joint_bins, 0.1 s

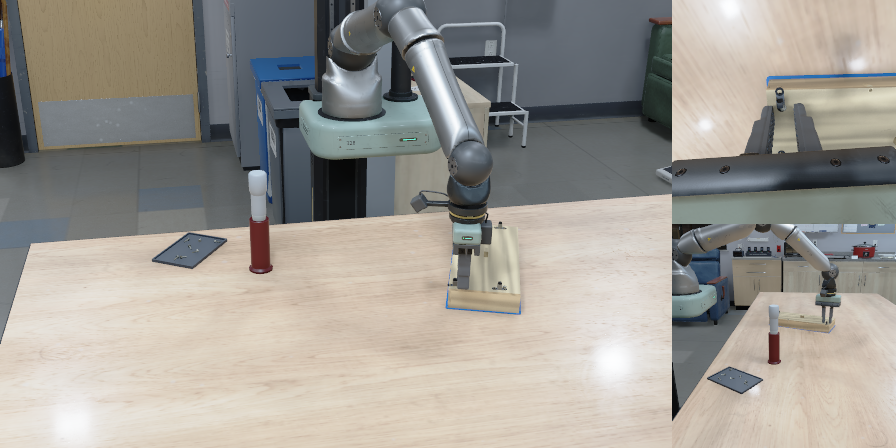R joints -2 64 8 68 -9 49 119, 686 74 54, 0 0 -100, -96 29 0, 20. Torso joints 564. Base. Camera 2040 -420 771, -90 17 -39, 19 98 0

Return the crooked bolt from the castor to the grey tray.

128 128 128 128 128 128 128 33 128 128 128 128
